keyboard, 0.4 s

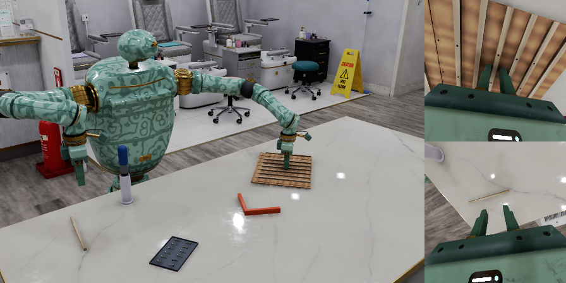R -412 594 1163, -1 100 1, 42 1 -91, 34. L 321 789 1663, 1 100 0, -23 0 -97, 20. Base. Camera 816, 0 38 93, 100 0 0

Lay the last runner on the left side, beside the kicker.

R> a19 f64 s44 e37 z5 L> a5 r31 w1
